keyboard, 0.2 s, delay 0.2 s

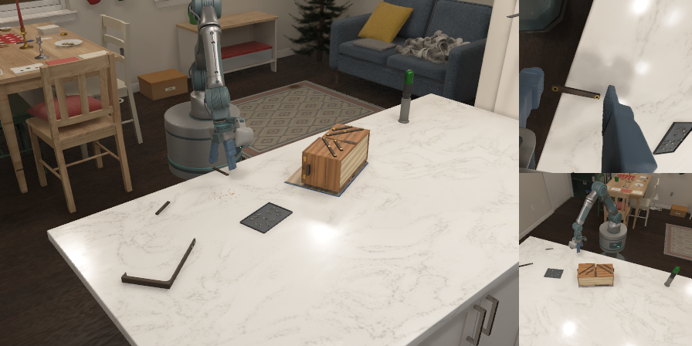R -111 882 1717, 16 98 -15, 72 -22 -66, 85. Base. Camera 1674, -1 47 88, 100 1 0

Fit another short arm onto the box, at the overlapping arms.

> a3 f2 s2 e1
